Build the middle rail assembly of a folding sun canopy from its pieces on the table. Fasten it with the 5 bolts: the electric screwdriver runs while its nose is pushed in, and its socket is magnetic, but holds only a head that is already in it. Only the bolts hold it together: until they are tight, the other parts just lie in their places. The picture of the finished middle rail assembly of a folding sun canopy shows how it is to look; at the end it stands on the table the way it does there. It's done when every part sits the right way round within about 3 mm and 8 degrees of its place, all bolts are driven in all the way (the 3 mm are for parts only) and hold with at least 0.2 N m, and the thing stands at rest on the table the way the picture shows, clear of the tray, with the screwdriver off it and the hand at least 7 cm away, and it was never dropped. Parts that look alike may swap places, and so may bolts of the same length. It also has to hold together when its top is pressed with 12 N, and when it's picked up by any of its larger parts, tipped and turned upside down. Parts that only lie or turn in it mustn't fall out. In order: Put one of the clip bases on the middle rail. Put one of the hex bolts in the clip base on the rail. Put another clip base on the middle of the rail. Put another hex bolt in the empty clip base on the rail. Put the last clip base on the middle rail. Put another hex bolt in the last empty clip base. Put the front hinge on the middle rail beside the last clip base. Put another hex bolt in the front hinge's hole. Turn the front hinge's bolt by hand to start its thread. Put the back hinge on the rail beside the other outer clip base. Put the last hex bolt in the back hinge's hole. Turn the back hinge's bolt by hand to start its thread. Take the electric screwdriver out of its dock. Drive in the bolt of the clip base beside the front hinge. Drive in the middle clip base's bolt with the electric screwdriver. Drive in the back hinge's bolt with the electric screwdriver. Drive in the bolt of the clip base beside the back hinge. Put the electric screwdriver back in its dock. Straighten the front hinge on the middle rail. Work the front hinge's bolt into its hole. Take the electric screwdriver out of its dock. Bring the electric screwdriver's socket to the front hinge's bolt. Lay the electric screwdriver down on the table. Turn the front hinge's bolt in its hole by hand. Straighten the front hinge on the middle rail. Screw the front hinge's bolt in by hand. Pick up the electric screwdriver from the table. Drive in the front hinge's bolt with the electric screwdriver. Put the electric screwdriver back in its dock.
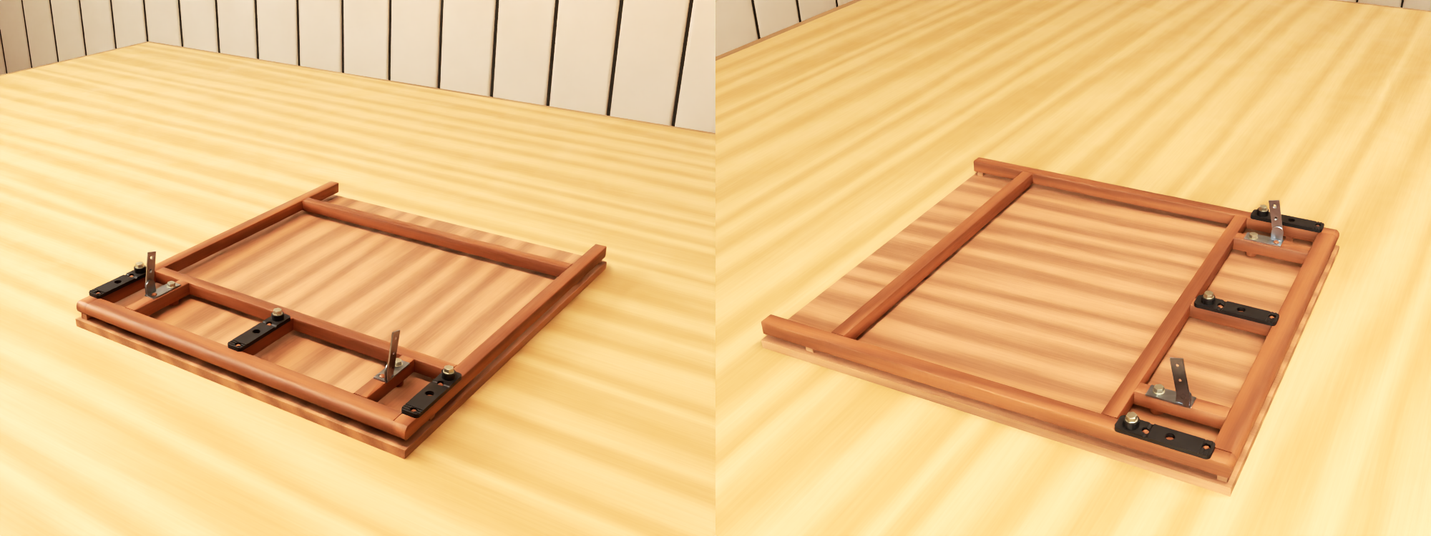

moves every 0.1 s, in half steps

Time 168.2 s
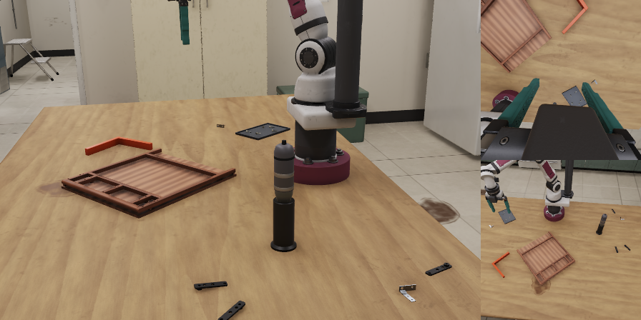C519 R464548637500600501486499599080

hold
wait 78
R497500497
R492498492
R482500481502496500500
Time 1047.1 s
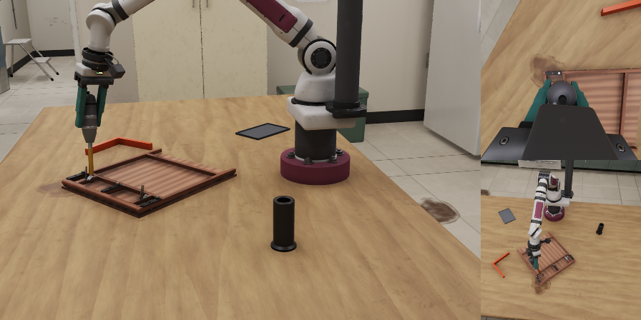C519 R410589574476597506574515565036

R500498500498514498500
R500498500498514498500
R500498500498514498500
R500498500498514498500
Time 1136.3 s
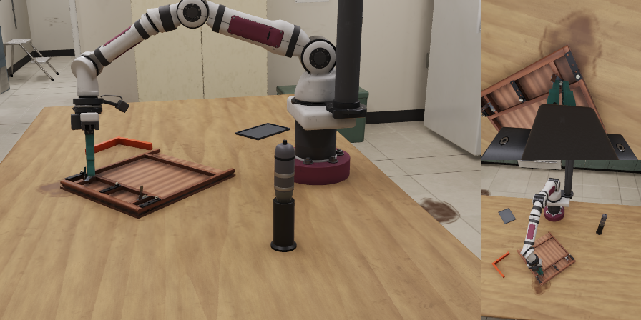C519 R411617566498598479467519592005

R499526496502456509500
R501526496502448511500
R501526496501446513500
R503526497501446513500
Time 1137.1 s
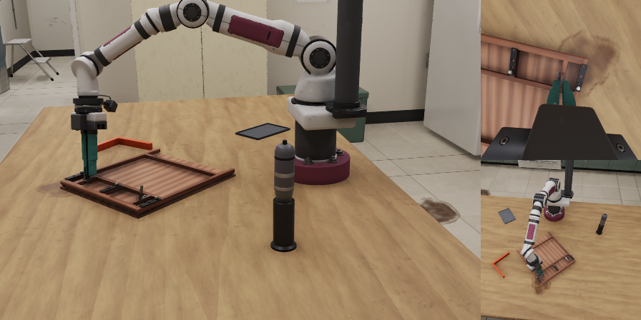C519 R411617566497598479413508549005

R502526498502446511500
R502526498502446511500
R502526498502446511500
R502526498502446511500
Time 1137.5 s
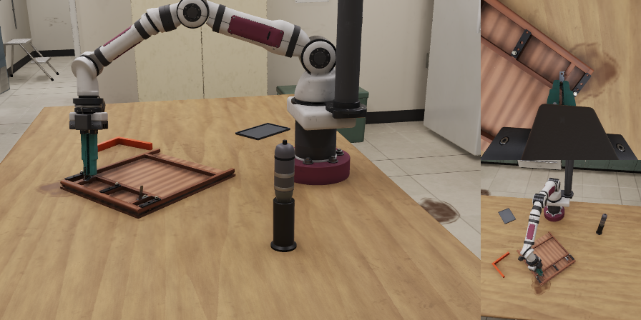C519 R410617567497598479401500513005

R503526497502446511500
R503526497502446511500
R503526497502454509500
R503526497501474504500
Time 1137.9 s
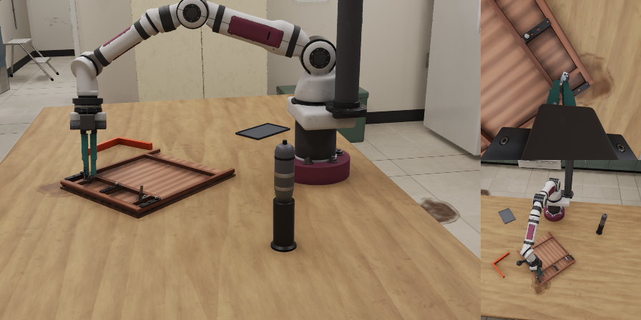C519 R410617567497598479403493478005

R503526497502490502500
hold
hold
hold
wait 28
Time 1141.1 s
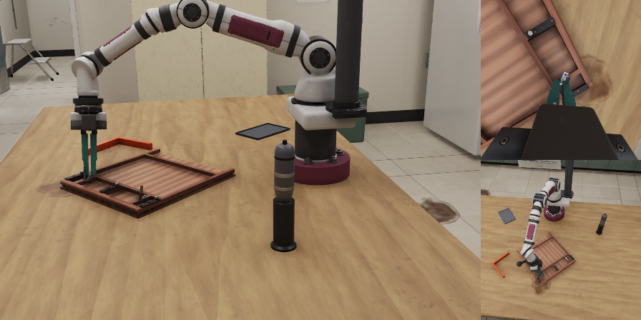C519 R410617567497598479404491474005

R503526497500500498509
R502518498
R502510500
R502508500
hold
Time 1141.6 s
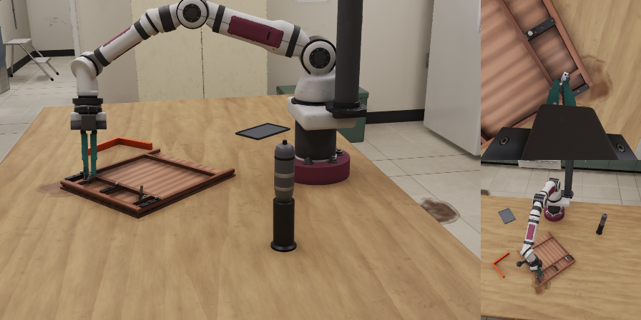C519 R410617567497598479404492474006

R502508500501526494500
R504508501499558485500
R504508501498578481500
R504508501498584481500
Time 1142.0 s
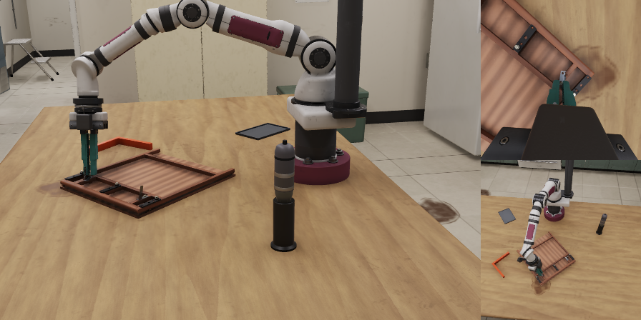C519 R410617567497598479401500515006

R504508499499584479500
R502508498499584479509
R502508498499586479500
R502508498498586481500
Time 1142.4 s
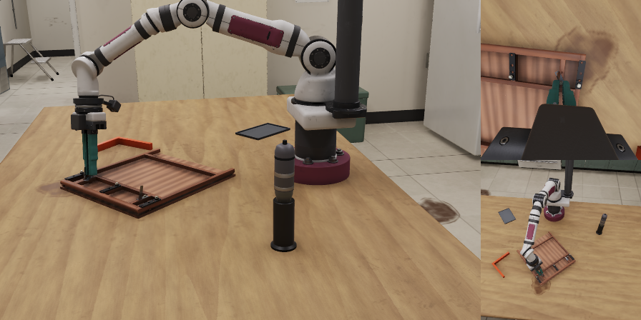C519 R411617567498598479428513568006

R502508498498584481500
R502508498498582481500
R500508498499558485500
hold
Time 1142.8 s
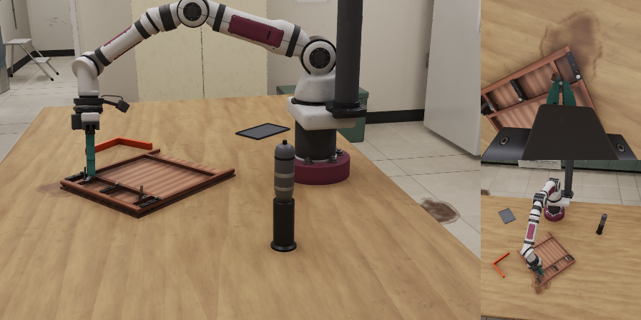C519 R411617566498598479468519593006

R500508500500506498500
hold
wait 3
R500508500500500500490
hold
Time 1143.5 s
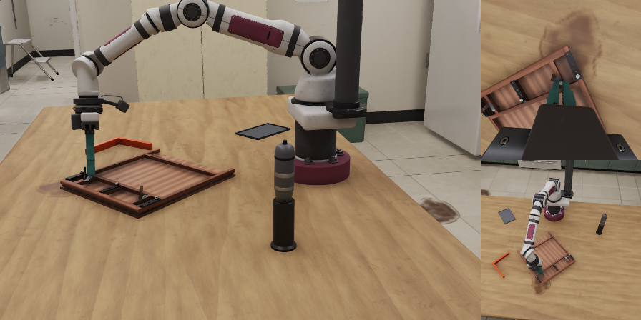C519 R411617566498598479469520593006

hold
hold
hold
hold
hold
R500512500
R500514498
R500518498
R500522498
R499524496
R499528496
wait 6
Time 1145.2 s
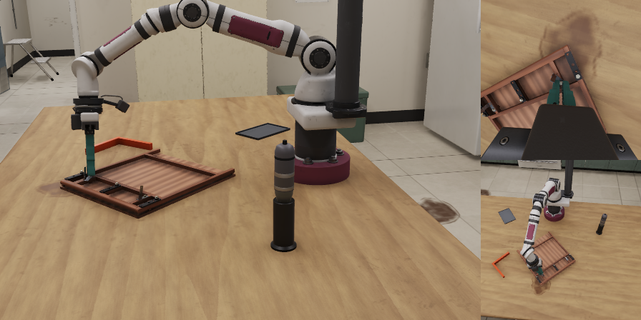C519 R411617566498598479469520593005

hold
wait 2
R499528496500498500500
R499528496502494502500
R499528496502492502500
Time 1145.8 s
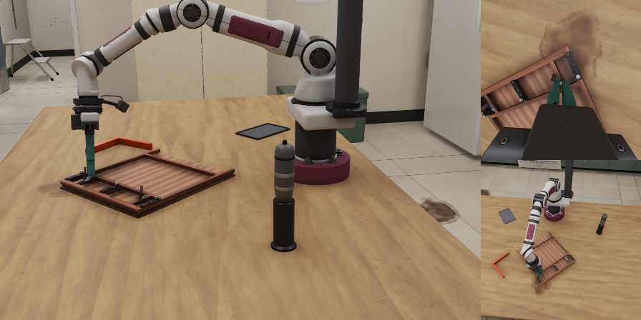C519 R411617566498598479467520592005

R499528496502492502500
R499528496500490502500
R499528496502490502500
R499528496502490502500
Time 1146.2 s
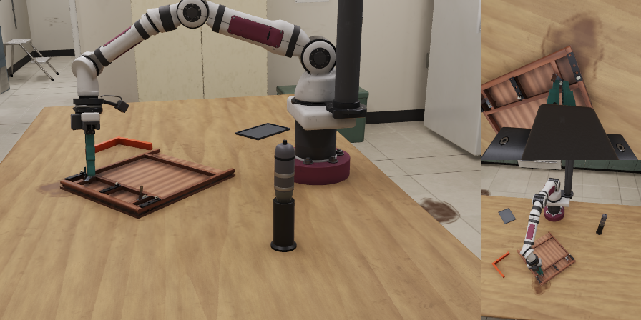C519 R411617566498598479461519590005

R501528494502490502500
R501528494500490502500
R501528494500490502500
R501528494500490502500
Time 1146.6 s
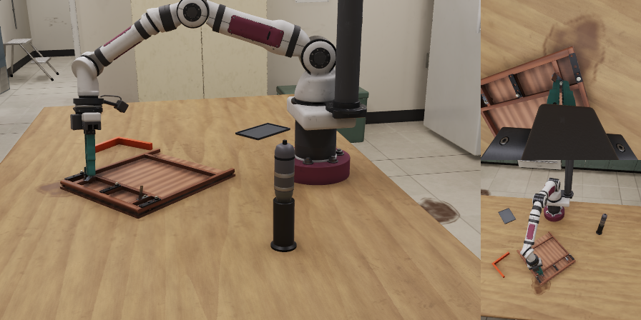C519 R411617566498598479455518588005

R501528496502490502500
R501528496502490502500
R501526496502488502500
R501526496500488502500
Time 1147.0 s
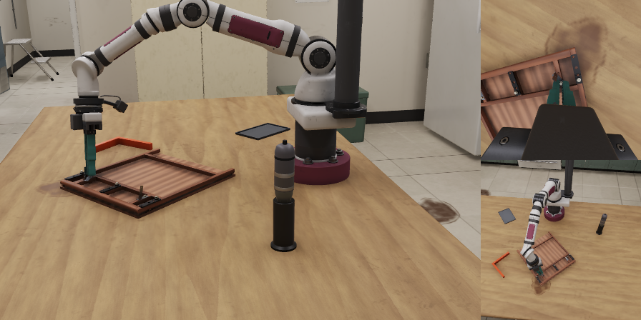C519 R411617566498598479449517584005

R501526496500490502500
R503526497502490502500
R503526497502488502500
R503526497502488500500
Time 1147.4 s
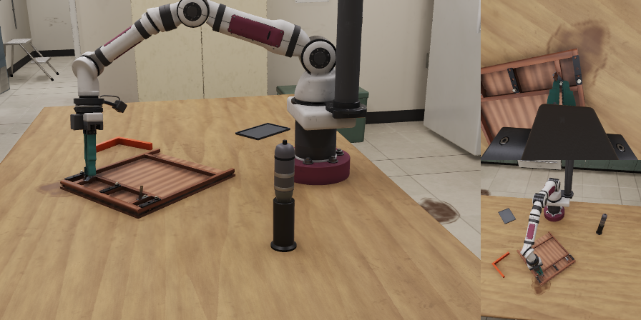C519 R411617566497598479443516581005

R503526497500490500500
R503528497500490502500
R503528495502488502500
R503528495502488500500
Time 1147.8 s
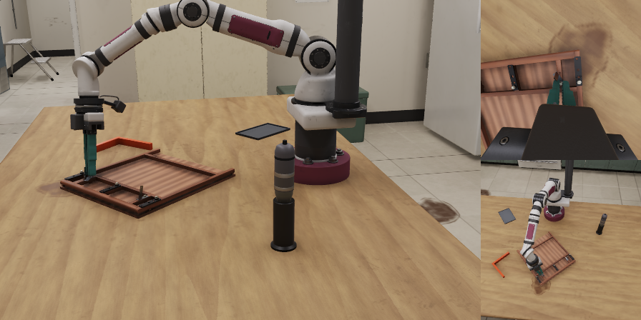C519 R411617566497598479438515577005

R503528497502488500500
R503528497500488500500
R503528497502488500500
R501528496502488500500
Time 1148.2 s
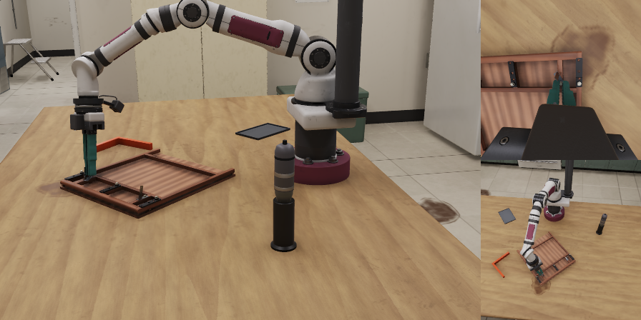C519 R411617566498598479432514572005

R501528496502488502500
R501526496502488502500
R501526496502490502500
R501526496502490502500
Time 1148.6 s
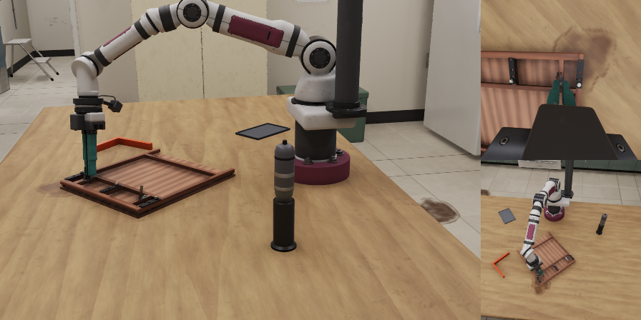C519 R411617566498598479427513568005

R501526496502488502500
R501526496500488502500
R503526497500490500500
R503526497502490500500
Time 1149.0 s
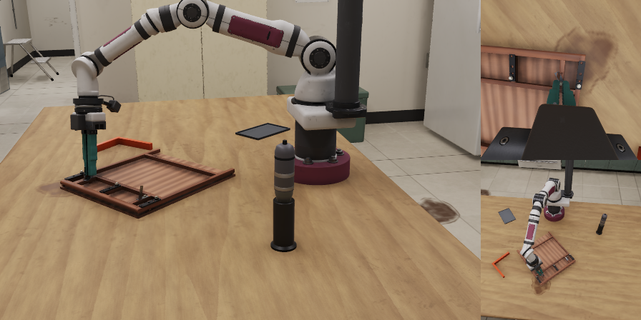C519 R411617566498598478423512563005

R503526497502488502500
R503528497502488502500
R503526497502488500500
R503528497502490500500
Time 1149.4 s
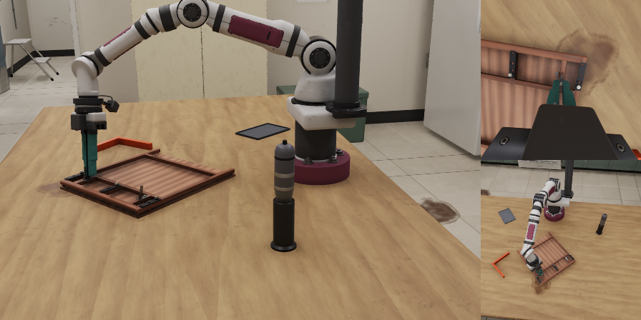C519 R411617566498598479419510557005

R503528497500490502500
R503528497500488502500
R503528497502488500500
R503528497502488500500
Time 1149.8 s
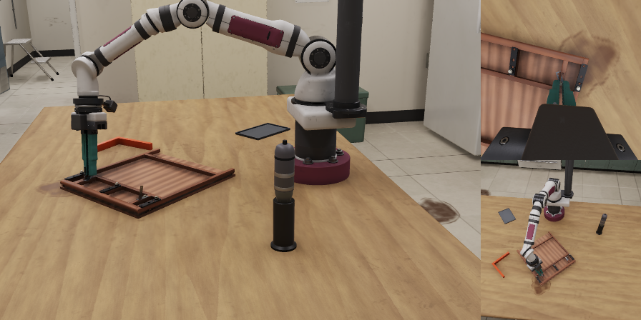C519 R411617567498598479415509551005

R503528497502490502500
R503528497502490502500
R503528497502488500500
R503528497500488500500
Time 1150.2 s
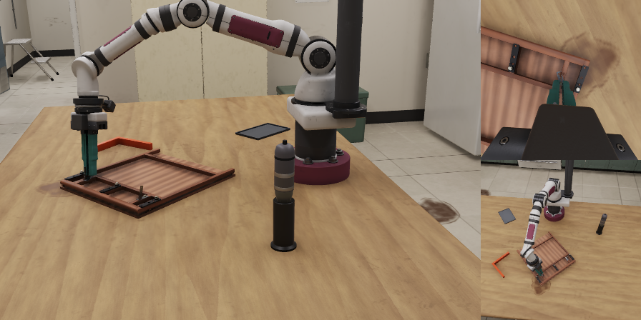C519 R410617567497598479411507545005

R503528497500490500500
R503528497502490502500
R503528497502488502500
R503528497502488502500
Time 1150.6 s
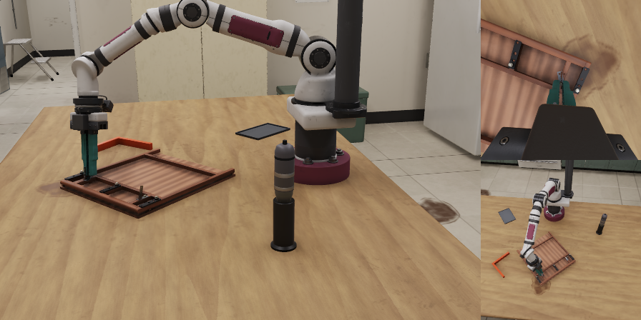C519 R410617567497598479408506539005

R503528497502490500500
R503528497502490500500
R503528497500490500500
R503528497500488502500
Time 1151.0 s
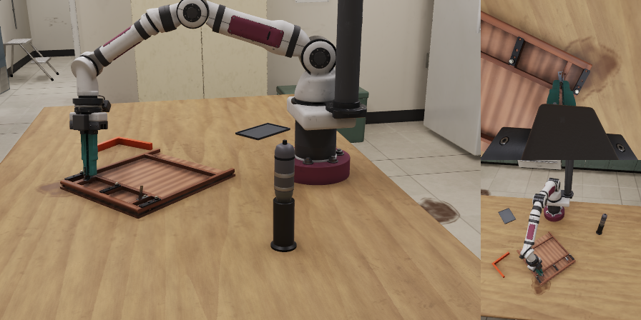C519 R410617567498598479406505533005

R503528497502488502500
R501528496502490502500
R501528496502490500500
R503528497502490500500
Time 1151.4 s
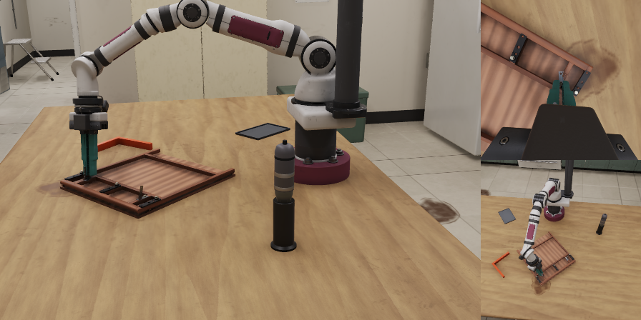C519 R410617567498598479404503527005

R503528497502490502500
R502528498502488502500
R502528498500488500500
R502528498500490500500
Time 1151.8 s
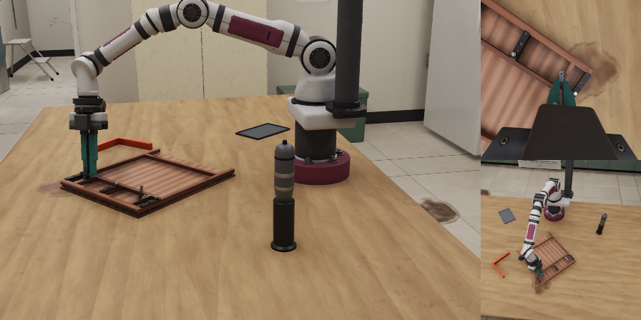C519 R410617567498598479402502519005

R503528497502490502500
R503528497502490502500
R501528496502490500500
R501528496502490500500
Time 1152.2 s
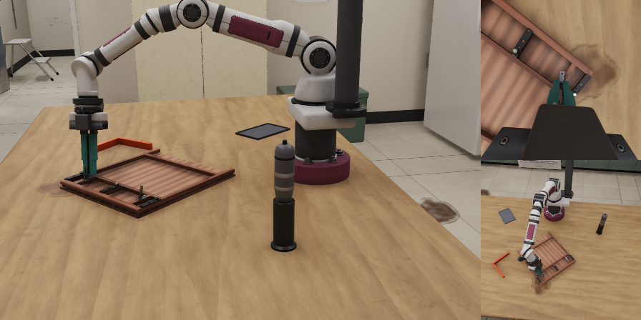C519 R410617567498598479401500513005

R501528496502490502500
R503528497502488502500
R503528497502488502500
R503528497502490502500
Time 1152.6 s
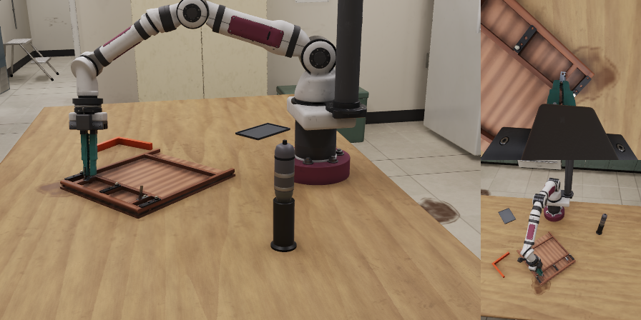C519 R410617567497598479400498506005

R503528497500490500500
R503528497500490500500
R503528497502490502500
R503528497502490502500
